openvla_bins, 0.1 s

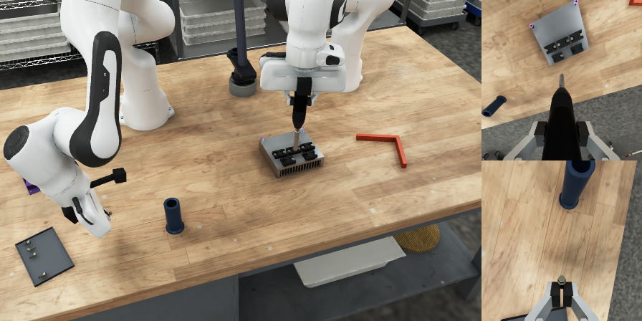R -322 129 1050, 38 59 71, 49 52 -70, 3. L 147 -148 1097, 0 77 64, 100 3 -3, 34. Camera 917, 0 -74 -68

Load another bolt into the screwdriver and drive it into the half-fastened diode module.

144 122 131 131 136 123 14 128 129 119 128 128 128 0
